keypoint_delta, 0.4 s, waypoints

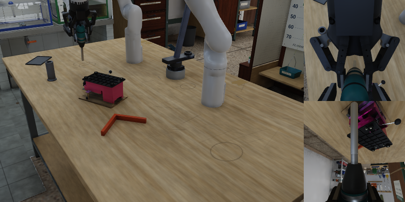R -311 328 1259, 28 50 -82, 95 0 33, 36. L -304 289 1239, -13 93 35, 94 1 33, 57. Camera 586, 0 46 89, 100 0 0

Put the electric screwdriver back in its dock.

R500499500509500503491500497 L510453476502500499502501499
